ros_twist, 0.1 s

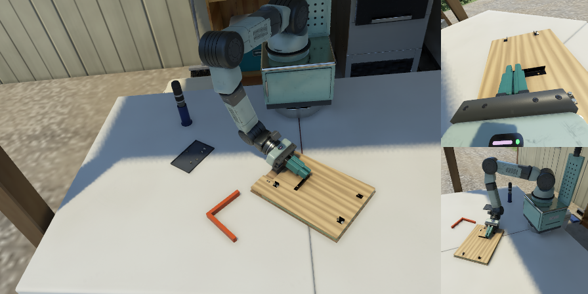R 423 1 801, 58 75 -33, 79 -61 0, 6. Camera 1205 -51 1654, -72 -19 -67, -10 98 -16

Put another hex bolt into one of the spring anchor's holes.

twist: {linear: {x: 0.000, y: 0.001, z: 0.020}, angular: {x: 0.00, y: 0.00, z: 0.00}}
gripper: {position: 0.009}
